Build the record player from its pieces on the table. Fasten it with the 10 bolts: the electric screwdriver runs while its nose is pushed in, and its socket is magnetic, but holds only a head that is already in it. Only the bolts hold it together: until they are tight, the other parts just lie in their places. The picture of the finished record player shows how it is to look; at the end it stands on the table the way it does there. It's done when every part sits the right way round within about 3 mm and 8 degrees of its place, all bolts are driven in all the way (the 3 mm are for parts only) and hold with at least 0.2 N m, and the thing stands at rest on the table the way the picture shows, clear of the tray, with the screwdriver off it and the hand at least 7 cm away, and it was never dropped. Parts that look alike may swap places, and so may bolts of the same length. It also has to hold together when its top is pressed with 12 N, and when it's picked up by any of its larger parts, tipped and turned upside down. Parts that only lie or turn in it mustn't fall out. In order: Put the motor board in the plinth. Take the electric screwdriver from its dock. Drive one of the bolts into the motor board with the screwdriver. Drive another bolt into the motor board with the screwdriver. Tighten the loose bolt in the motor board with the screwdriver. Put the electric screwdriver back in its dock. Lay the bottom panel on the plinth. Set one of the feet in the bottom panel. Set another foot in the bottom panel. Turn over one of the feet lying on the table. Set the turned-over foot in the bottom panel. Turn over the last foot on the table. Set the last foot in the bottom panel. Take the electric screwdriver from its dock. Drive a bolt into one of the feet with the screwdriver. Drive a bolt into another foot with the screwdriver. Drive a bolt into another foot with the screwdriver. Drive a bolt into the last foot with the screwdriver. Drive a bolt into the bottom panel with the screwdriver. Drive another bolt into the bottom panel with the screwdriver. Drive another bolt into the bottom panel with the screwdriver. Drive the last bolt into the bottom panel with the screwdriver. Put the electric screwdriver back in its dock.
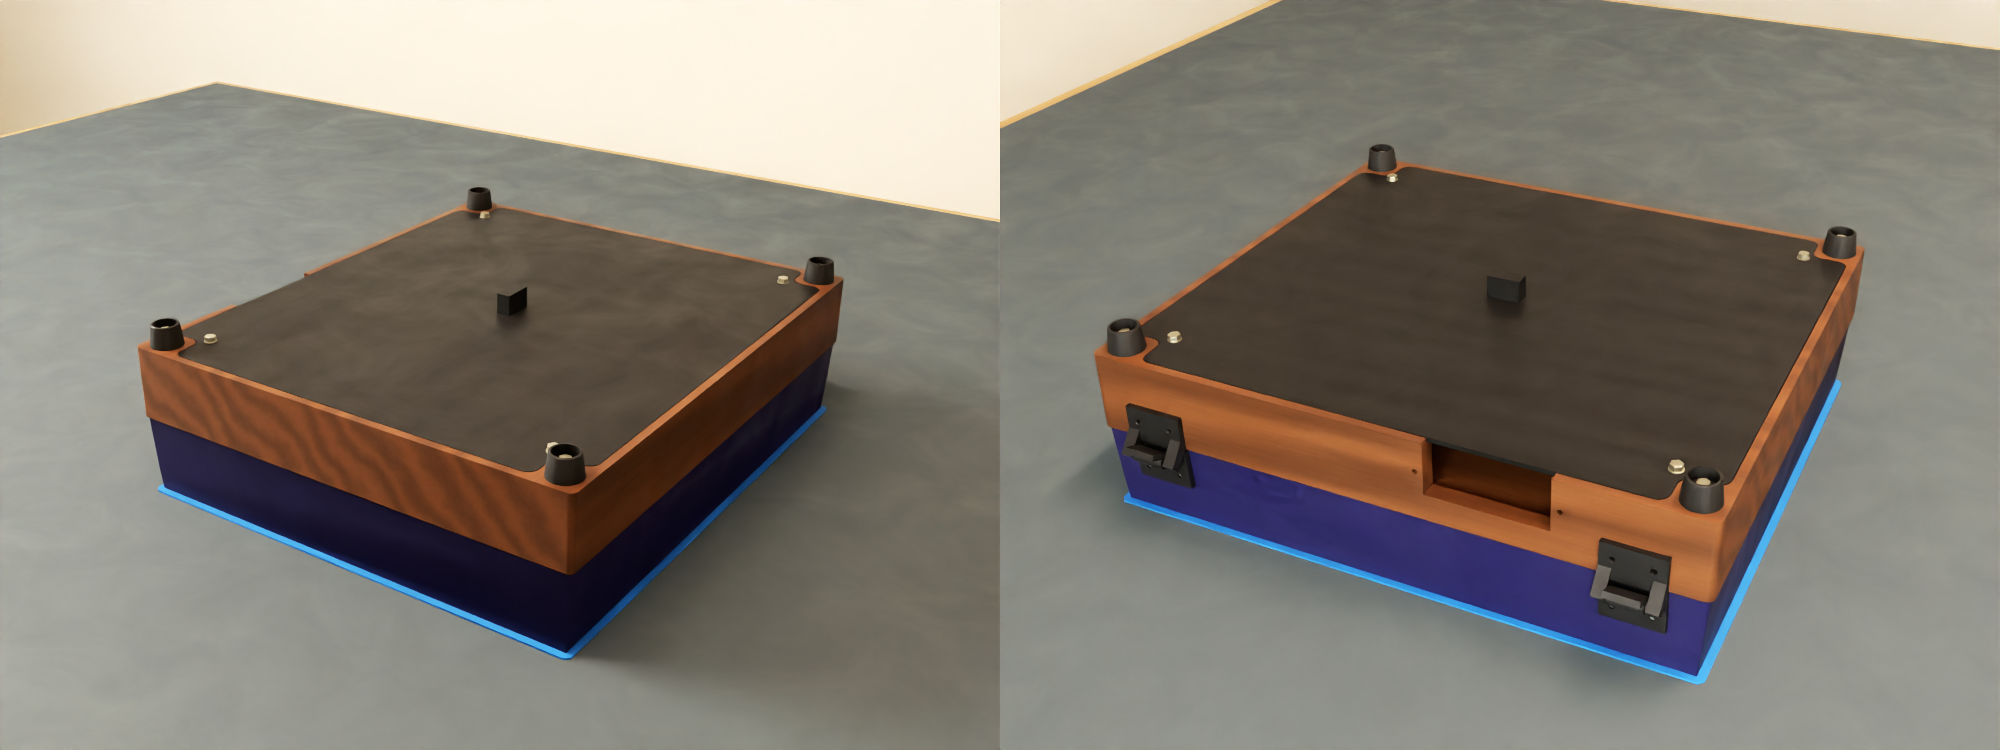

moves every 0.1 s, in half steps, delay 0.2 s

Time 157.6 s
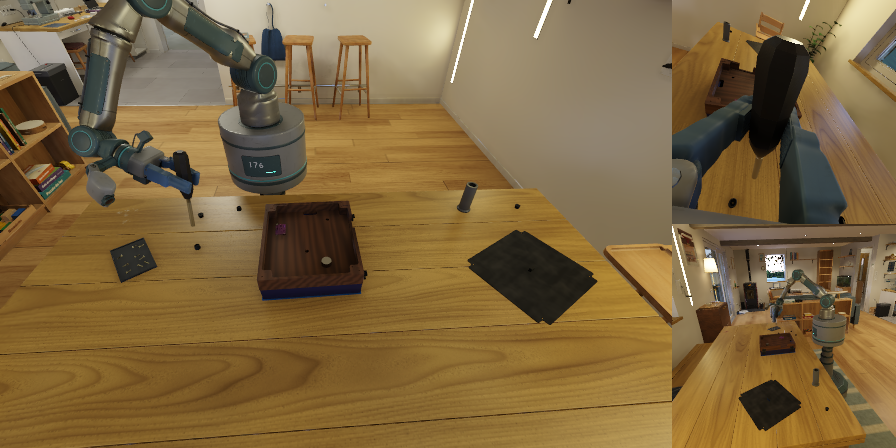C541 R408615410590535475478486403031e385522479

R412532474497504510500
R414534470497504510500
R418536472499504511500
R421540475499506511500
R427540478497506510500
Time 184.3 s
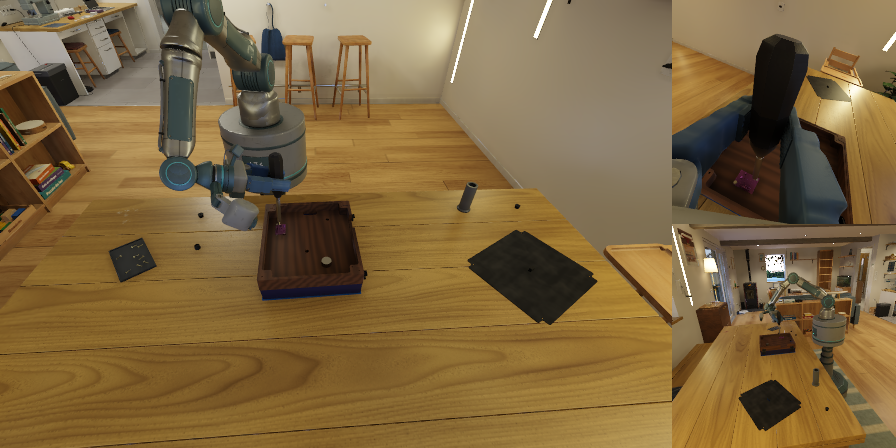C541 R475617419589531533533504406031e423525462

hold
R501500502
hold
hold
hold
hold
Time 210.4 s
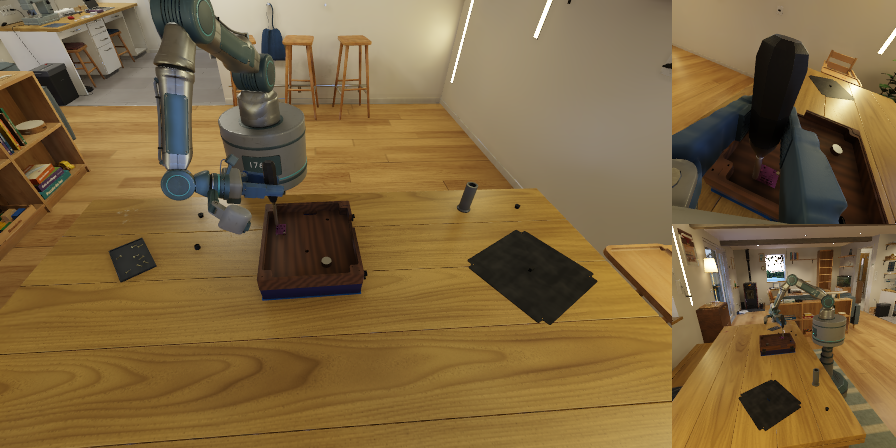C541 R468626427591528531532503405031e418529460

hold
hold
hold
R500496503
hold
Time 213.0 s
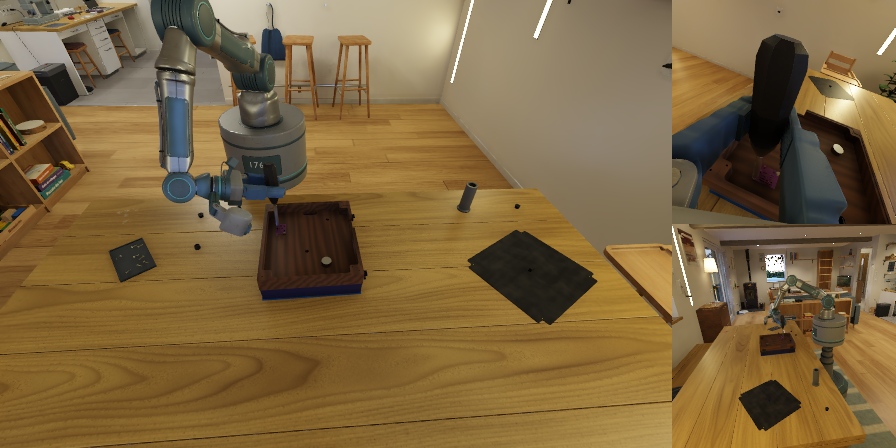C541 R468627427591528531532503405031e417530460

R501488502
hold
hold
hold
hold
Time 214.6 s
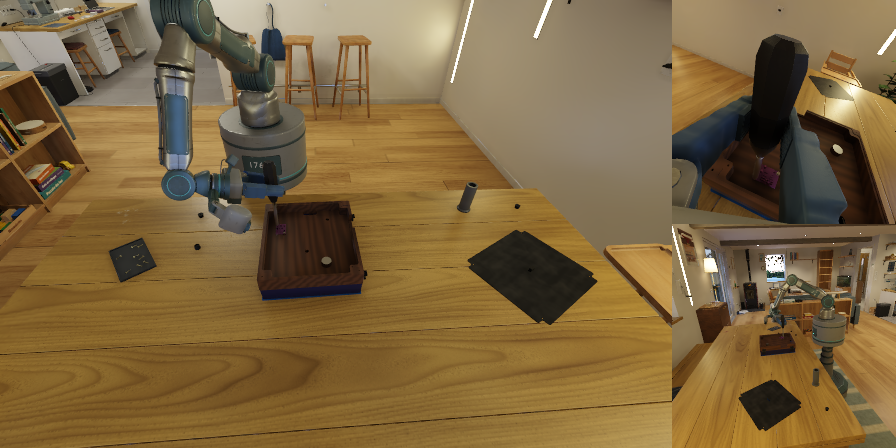C541 R468626428591528531532502405031e417529461

hold
hold
hold
hold
hold
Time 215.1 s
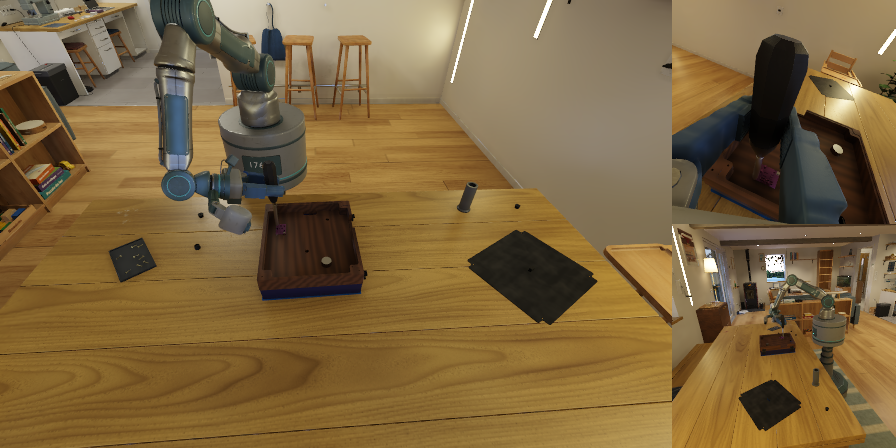C541 R468626428591528531532503405031e417529460

hold
hold
hold
hold
R500498503
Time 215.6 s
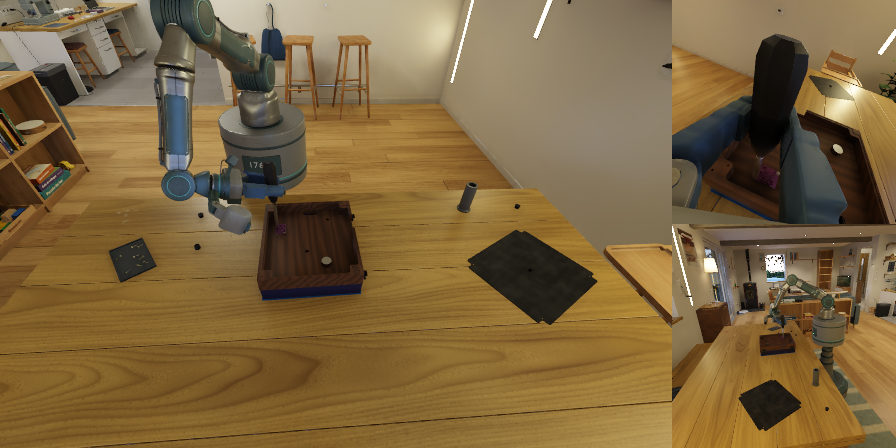C541 R468626428591528531532503405031e417529460

R500502503
R500506503
R500508503
R500508503
R500506503
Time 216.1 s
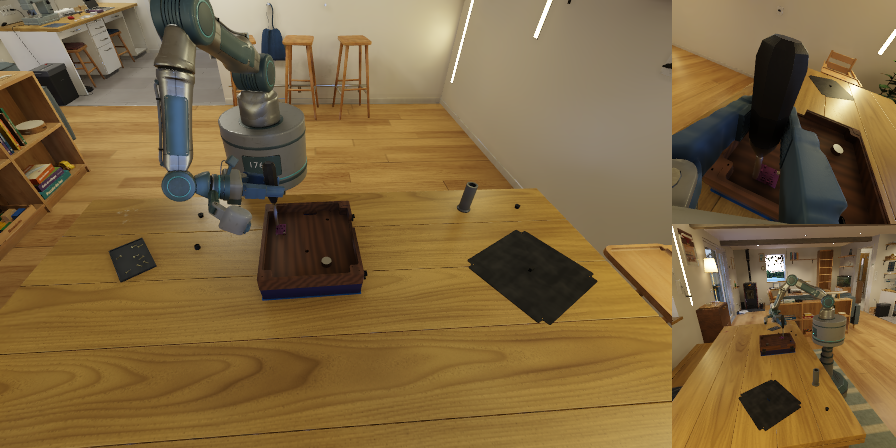C541 R468627428591528531532503405031e417530460

hold
hold
hold
hold
hold
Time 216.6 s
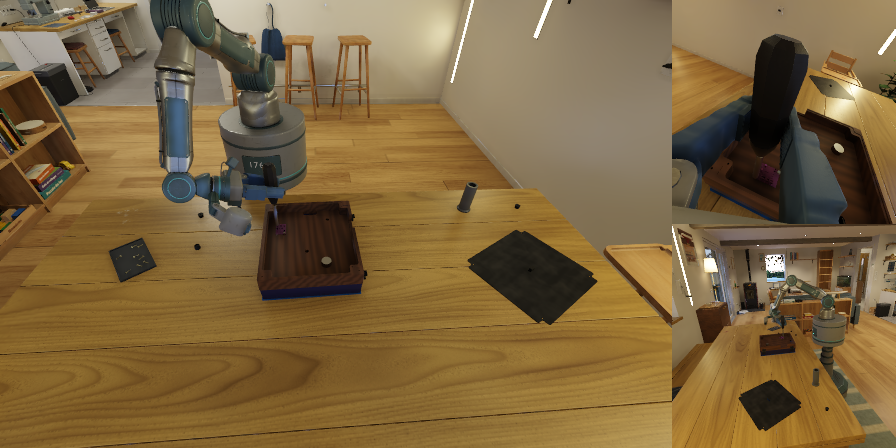C541 R468628428591528531532502405031e417530460

hold
hold
hold
hold
hold
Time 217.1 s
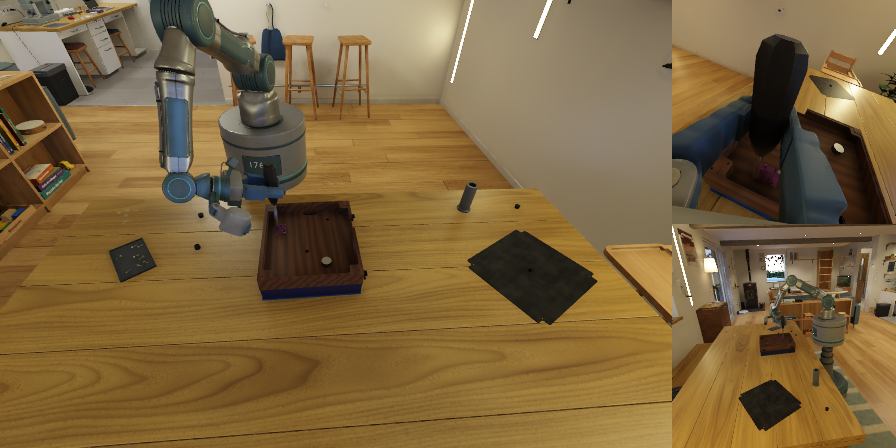C541 R468628428591528531532502405031e417530460

hold
hold
R500502503
hold
R501504502
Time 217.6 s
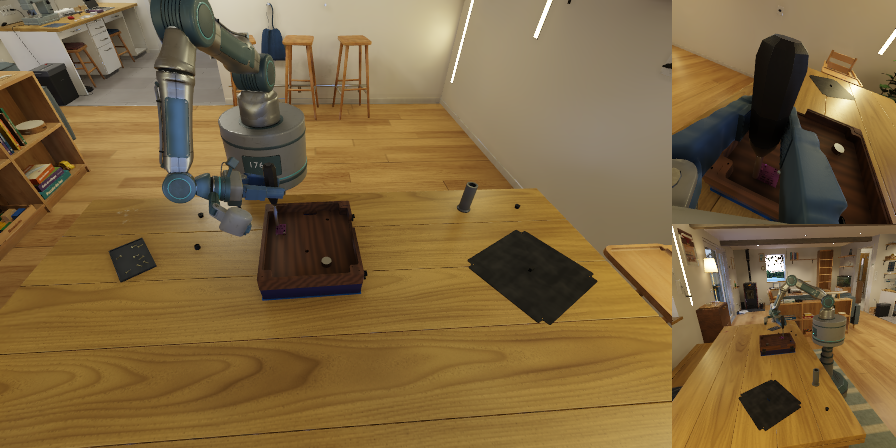C541 R468628428591528531532502405031e417530460

R501502502
hold
hold
R500502503
hold
hold
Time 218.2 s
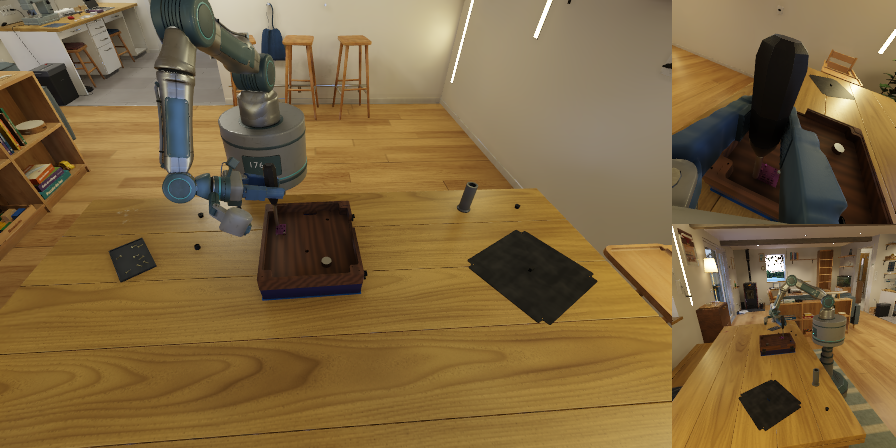C541 R468628428591528531532503405031e417531460

hold
hold
hold
hold
hold
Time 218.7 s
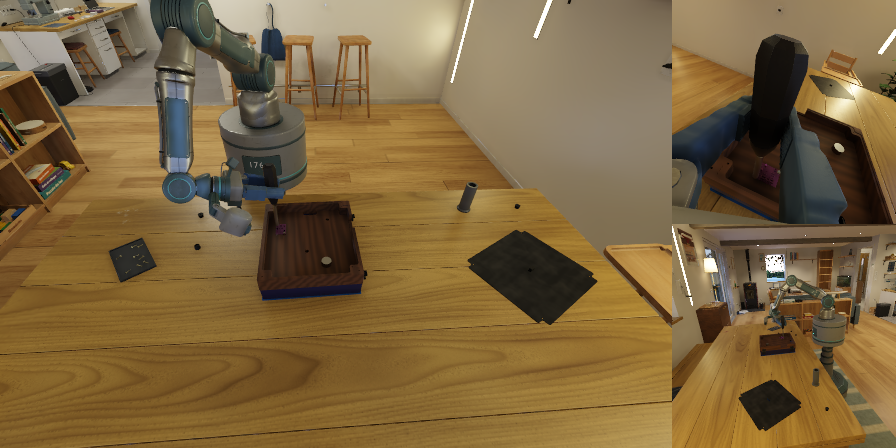C541 R468628428591528531532503405031e417531460

hold
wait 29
R500500503
R500490503
R501480504
R502476503
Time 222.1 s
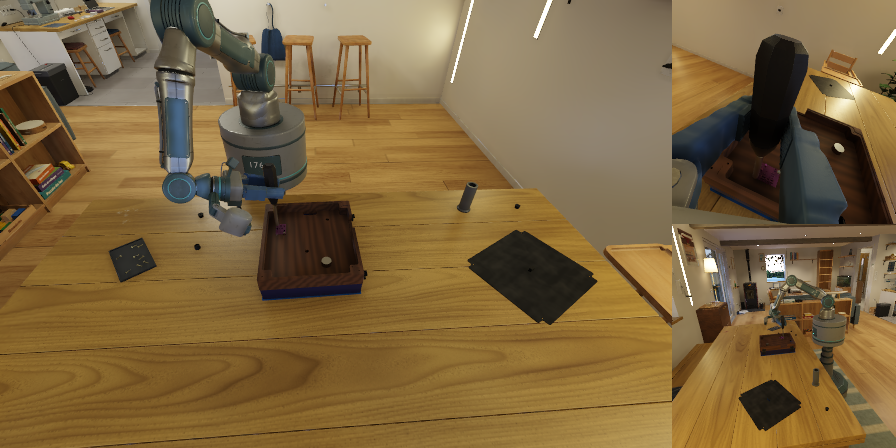C541 R468628428591528531532503405031e417531460

R507470502
R523464507
R541458514498500501500
R565456523496498505500
R583456527496498505500
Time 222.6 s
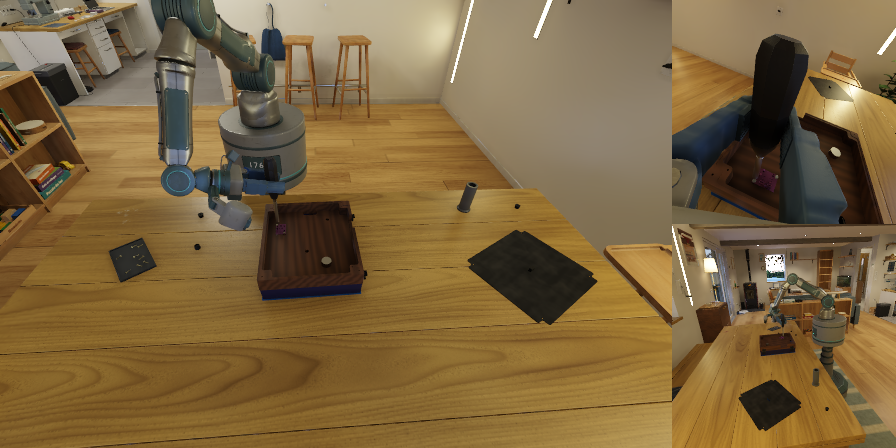C541 R469622428591528531532503405031e419526462

R599460530496498505500
R603466529495500504500
R604470531495500504500
R603472532497500502500
R604474534497500502500
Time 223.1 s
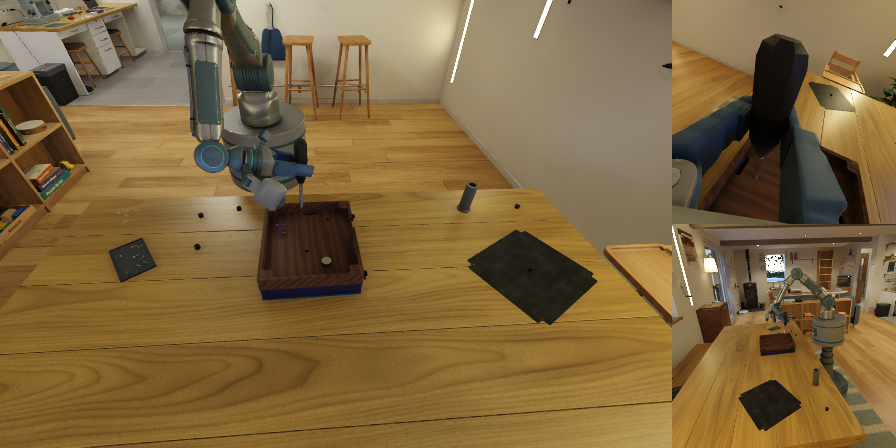C541 R491613434589533531533501405031e432514470

R606474533497500502500
R607476534497500502500
R604478534497500502500
R604478534
R604476534497502500500
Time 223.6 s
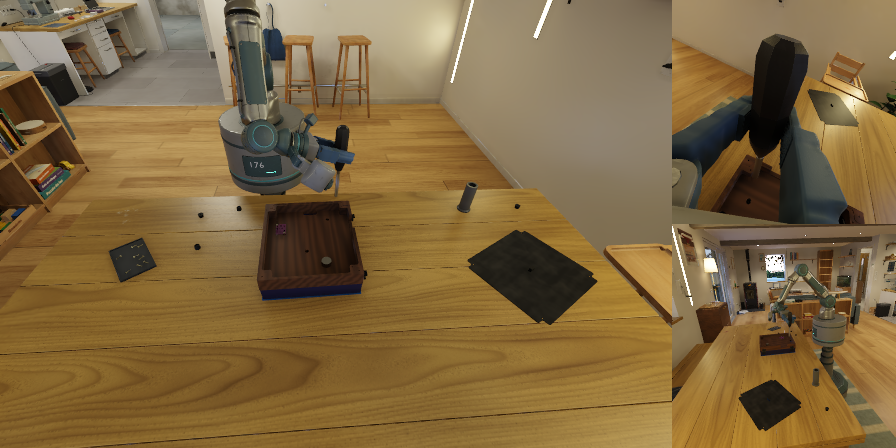C541 R521606443588537530533499406031e451507481

R604478534
R603482532497500500500
R603486529499500498500
R602488528
R602490528
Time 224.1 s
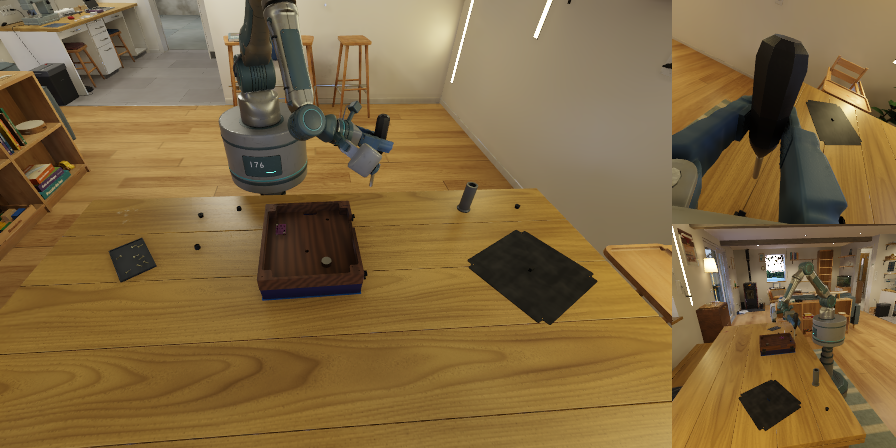C541 R548602451588538530533497406031e464506487

R602492528499502498500
R602496528500502497500
R599498527
R598500526502502496500
R596500527502502496500
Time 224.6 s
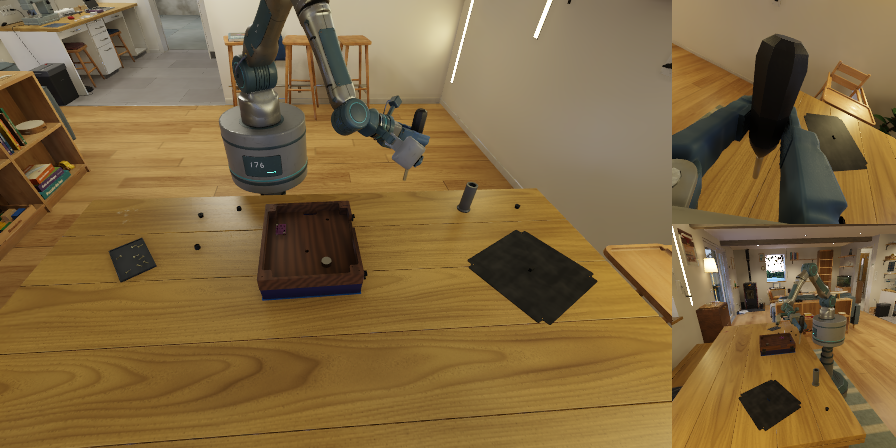C541 R572602458588537529533497406031e475509491

R597502524502502496500
R597502521502500496500
R597502521505500496500
R599504520505502496500
R599508520505502496500
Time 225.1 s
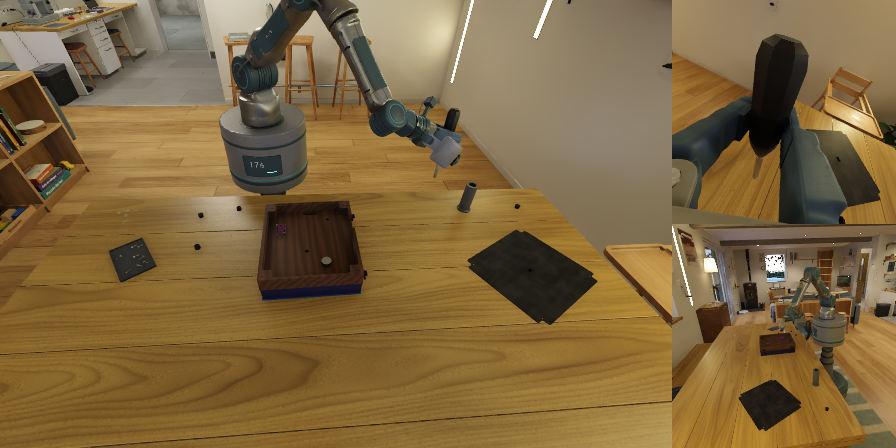C541 R601603465589534530533498405031e491519493

R599512517505502496500
R591514516505502496500
R577514514505502496500
R554508511505500496500
R535504506
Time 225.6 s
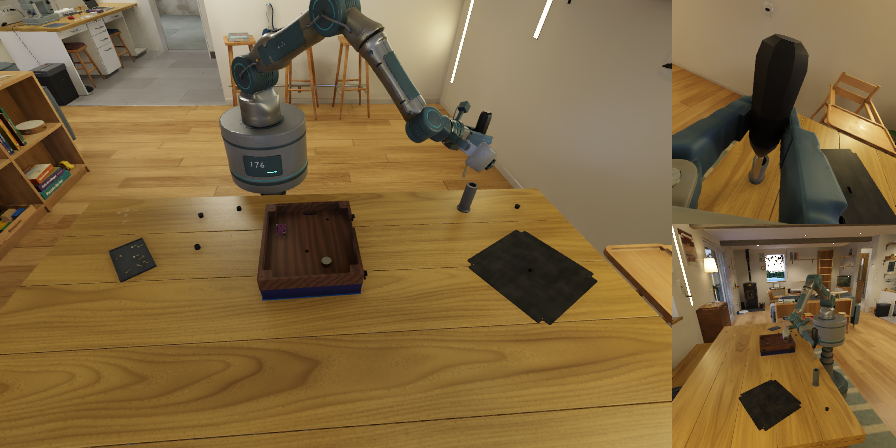C541 R626607469590531531532502405031e505533495

R515498503
hold
hold
hold
hold
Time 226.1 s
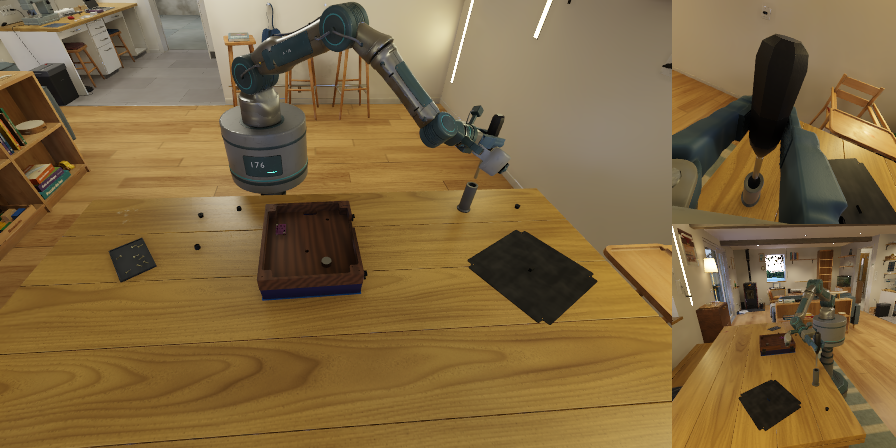C541 R633609471590529532532503405031e507537495

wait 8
R496500501
R496508501500502500500
R498524501
R500540503
R501556502
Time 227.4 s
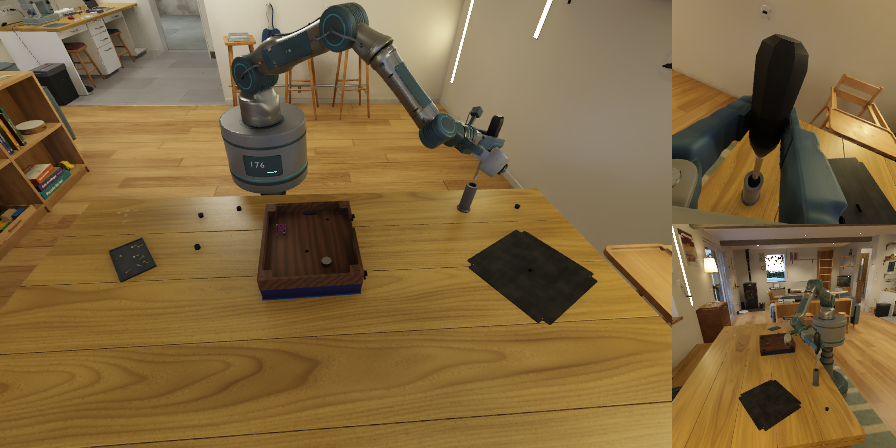C541 R632610470590529531532503405031e508538495

R500564500
R498566501
R497564502
R495556504
R495544504
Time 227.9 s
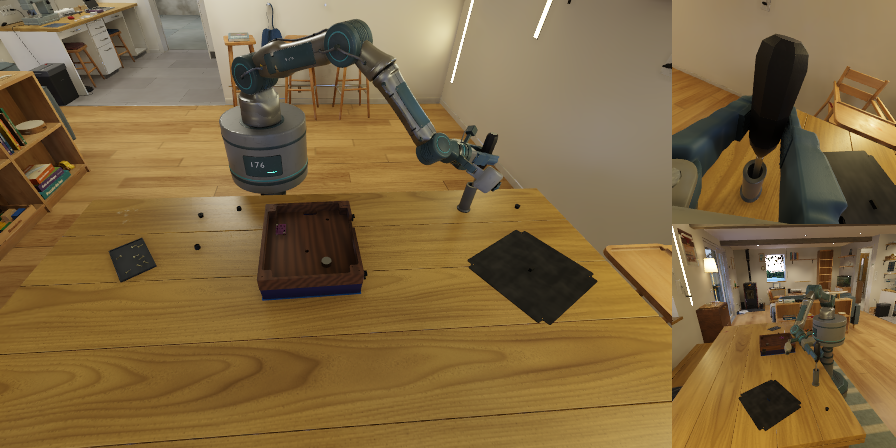C541 R633625470591529531532503405031e511548493

R497530502
R497520502
R497508502
R497500502
hold
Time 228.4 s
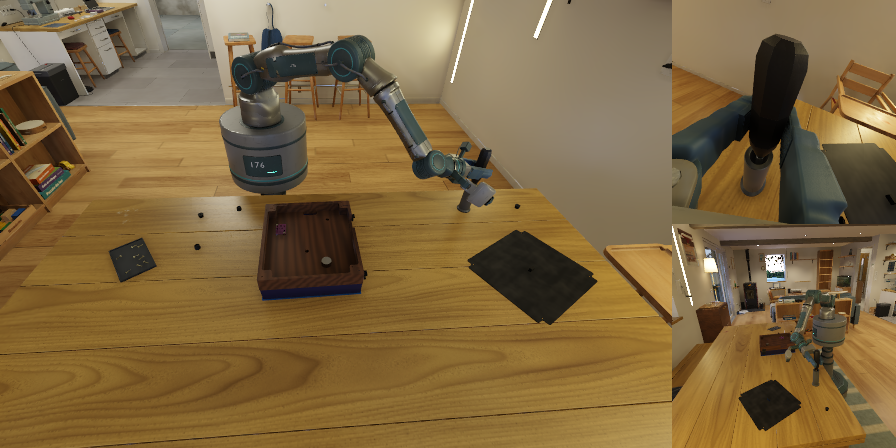C541 R633637470591529531532503405031e513556491

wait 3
R497498502
R497502502
R497504502
R498502501
R498500501
R497502502
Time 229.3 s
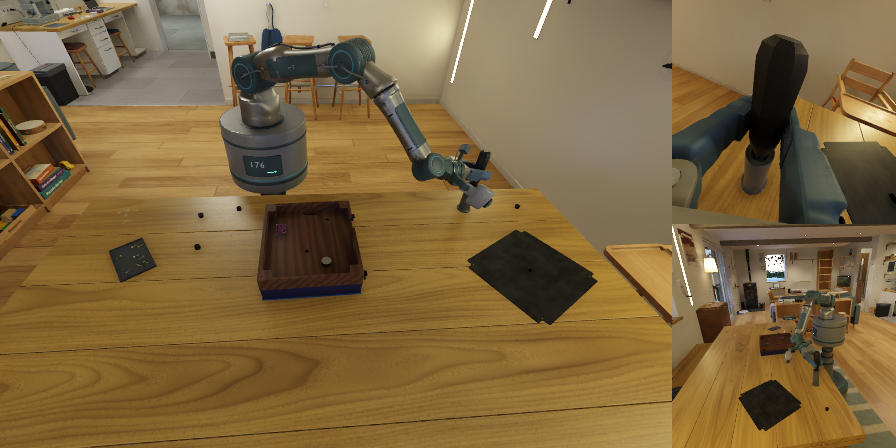C541 R633638470591529531531503405031e514558491

R497504502
R498504504
R500504503
R500506503
R498494501
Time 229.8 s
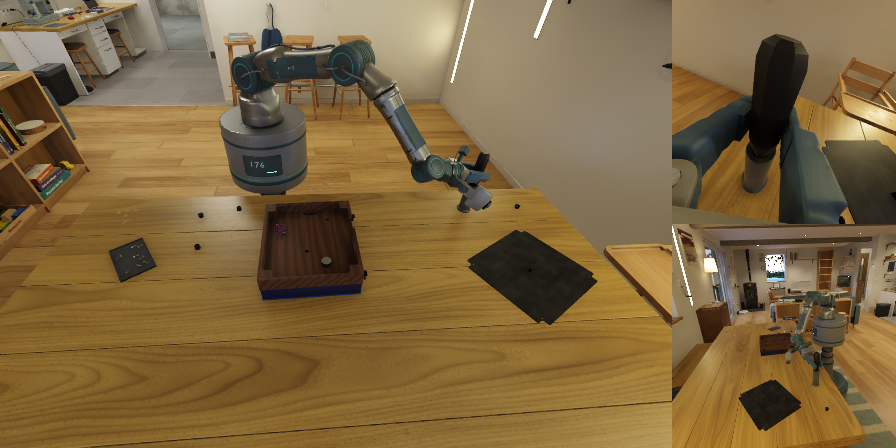C541 R633640470591529531532503405031e514559491

hold
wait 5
R500496503
R500498503
R500502503
R500504503
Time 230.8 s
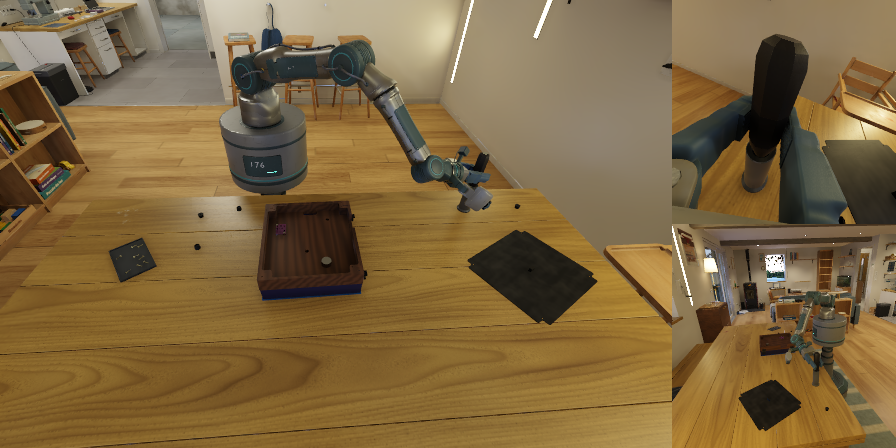C541 R633640470591529531532503405031e514559491

R498494501
hold
hold
hold
hold
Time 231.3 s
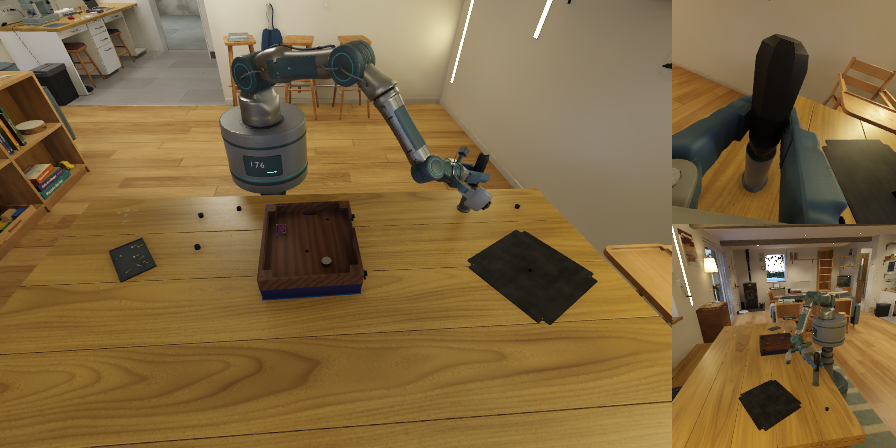C541 R633640470591529531532503405031e514559491

hold
R500496503499500498525
R501496502
hold
hold
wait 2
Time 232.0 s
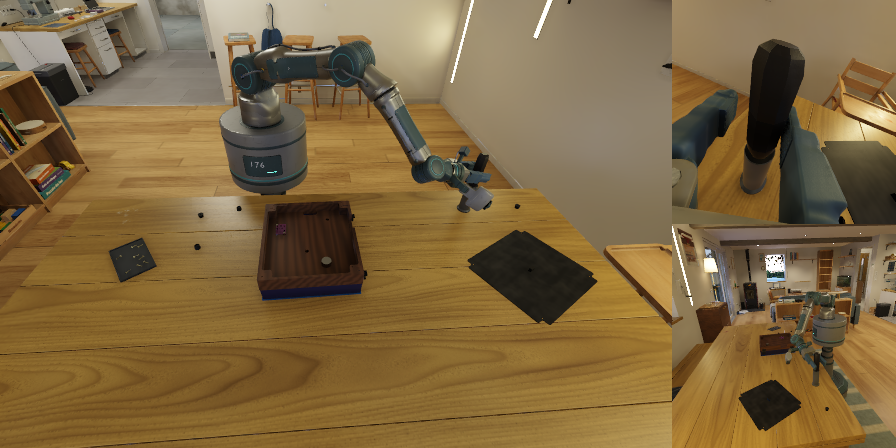C541 R633640470591529531532502405056e514559491

R497496502
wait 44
R498496501
R500496497
R495496494
R483496491
R466492488
R448490485
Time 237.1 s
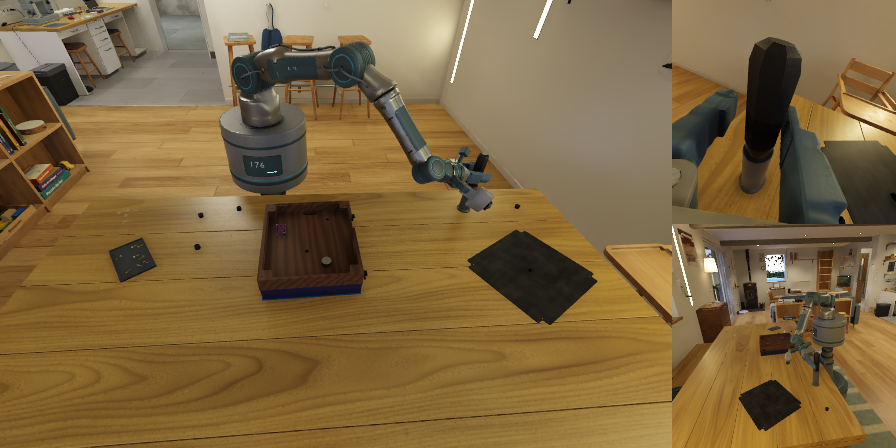C541 R633640469591529531532502405056e513559490

R441482482
R445468484
R460450490
R476430495
R492416499
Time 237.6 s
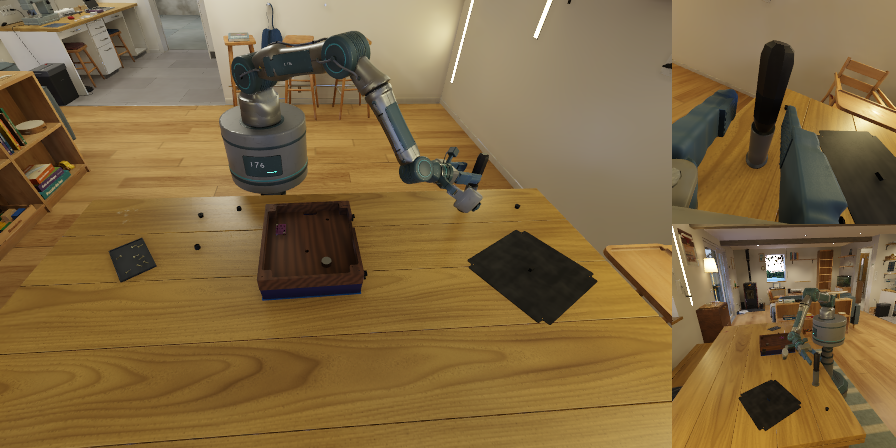C541 R620636465591529530531502405056e507549487

R498406501
R500406503
R500404503
R498416504
R497434502
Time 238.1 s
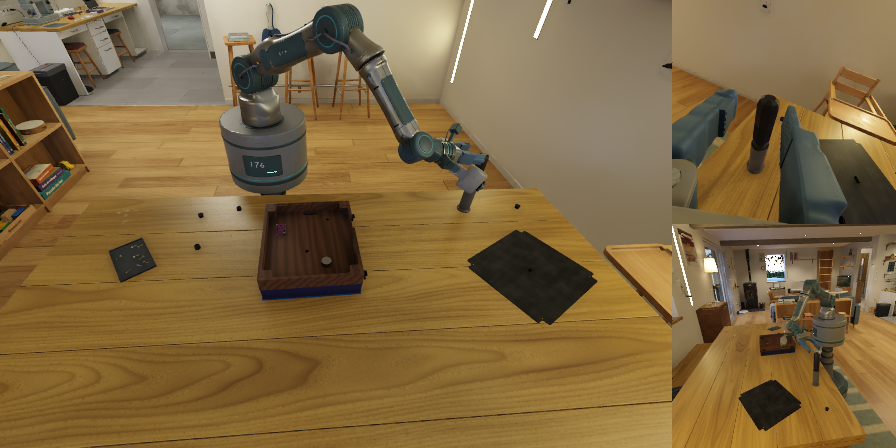C541 R619615464591529531531502405056e502534491

R497458502
hold
hold
hold
hold
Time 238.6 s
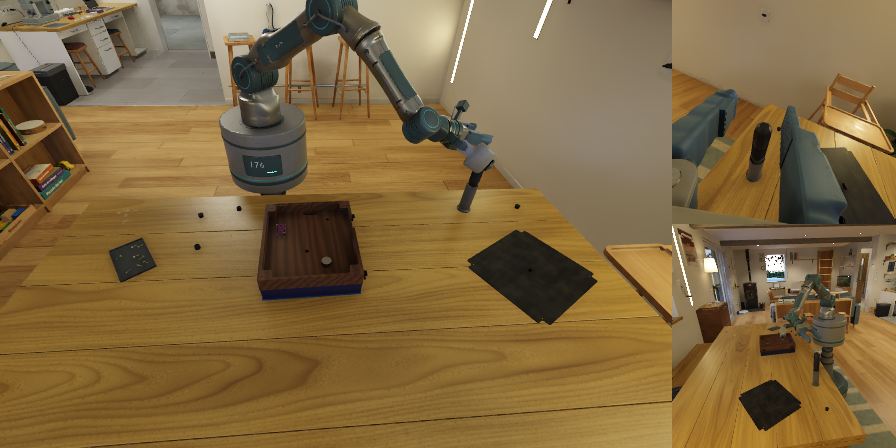C541 R619603464591529531531502405056e499528492

hold
B500503500
B501510500
B501519500
B501528500
B502537500
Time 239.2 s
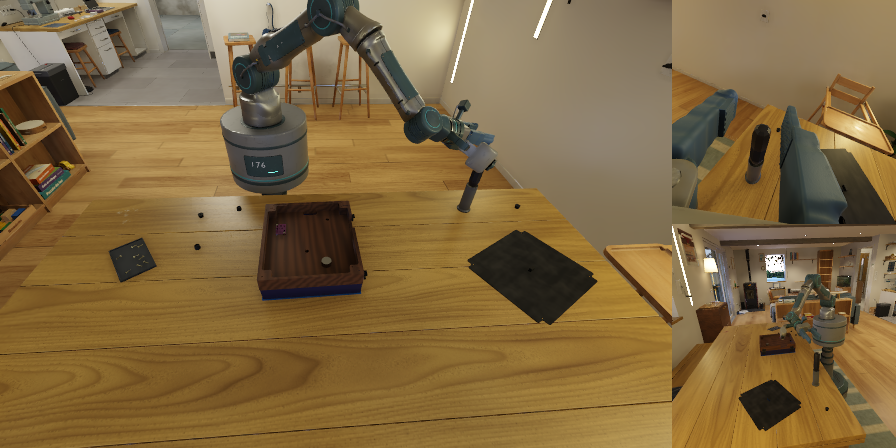C541 R621603464591529531531502405056e501529492

B503545500
R498496501 B503553500
B503559500
B503564500
B504568500
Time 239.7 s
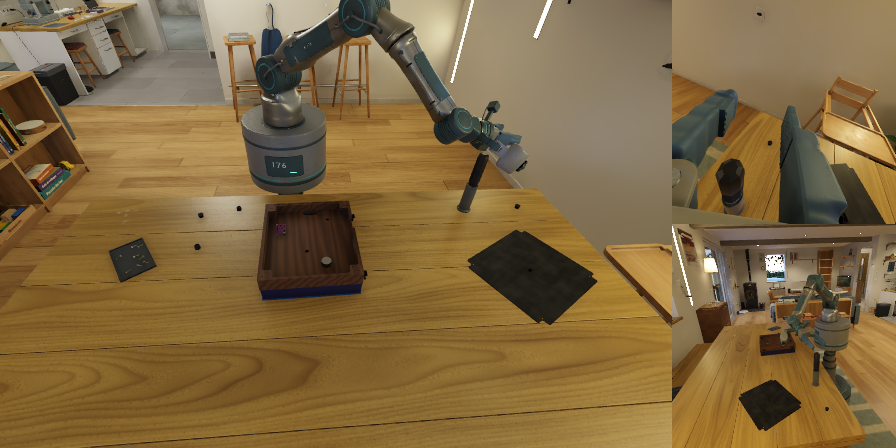C541 R647603465591529531531502405056e527529493

B504571500
B504573500
B504573500
B504572500
B504569500
